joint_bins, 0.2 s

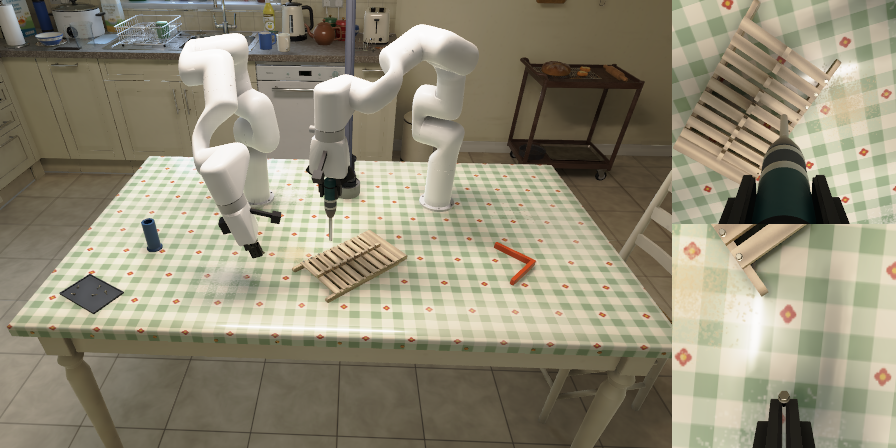R joints -43 10 48 131 12 43 -100, 501 -248 107, -3 27 -96, 100 10 -1, 2. L joints 34 9 13 101 -2 71 32, 425 -42 263, 1 1 -100, -27 -96 -1, 34. Camera 1507 12 891, -82 -3 -57, -4 100 1

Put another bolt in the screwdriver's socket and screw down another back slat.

113 154 148 123 152 139 88 0 128 128 128 128 128 128 128 1
